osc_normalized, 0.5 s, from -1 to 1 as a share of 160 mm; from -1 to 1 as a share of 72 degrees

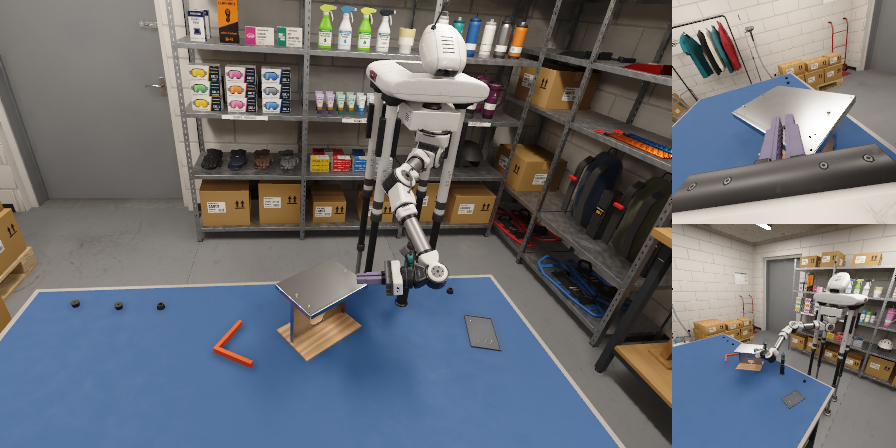R 827 -370 984, -16 -97 -15, -99 16 1, 6. Base. Camera 1730 -591 1700, -86 13 -50, 11 99 7

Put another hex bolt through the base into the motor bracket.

[-0.034, 0.006, -0.008, 0.000, 0.000, 0.000, 1.00, 0.000, 0.000, 0.000]
